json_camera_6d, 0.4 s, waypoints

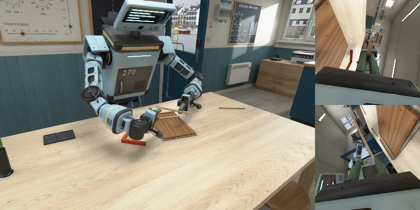R 1 50 1021, 43 -27 86, -28 87 41, 40. L 132 32 1112, -39 40 -83, 1 -90 -44, 11. Base. Camera 1321, 3 -93 -37
{"right": {"position": [0.001, 0.050, 1.021], "rotation": [0.860, 0.414, -0.297, -0.276, 0.869, 0.410], "gripper": 0.040}, "left": {"position": [0.132, 0.032, 1.112], "rotation": [0.921, 0.176, -0.346, 0.008, -0.900, -0.436], "gripper": 0.011}, "base": [0.000, 0.000, 0.000]}

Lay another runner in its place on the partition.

{"right": {"position": [0.025, 0.046, 1.050], "rotation": [0.903, 0.208, -0.376, -0.057, 0.925, 0.375], "gripper": 0.040}, "left": {"position": [0.103, 0.035, 1.093], "rotation": [0.903, 0.189, -0.385, 0.035, -0.927, -0.374], "gripper": 0.000}, "base": [0.000, 0.000, 0.000]}
